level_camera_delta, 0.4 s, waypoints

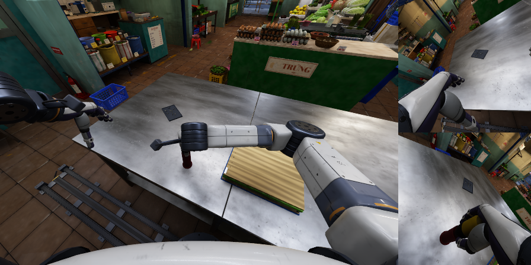R -57 460 320, -2 100 0, -25 0 97, 31, tips 16 23 124, 24 69 126, 6 69 126, -10 40 66, -21 39 60. L -330 323 300, 0 100 0, 0 0 -100, 96, tips 15 12 123, 21 -106 124, 4 -106 125, -13 -107 122, -28 -104 102. Base. Head 0 48. Camera 590, 0 74 67, 100 0 0

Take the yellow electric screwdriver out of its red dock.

R500500500500500500481t502529491i498482495m499485494r500500494l501501495 L500500500i500500500m500500500 B500500500
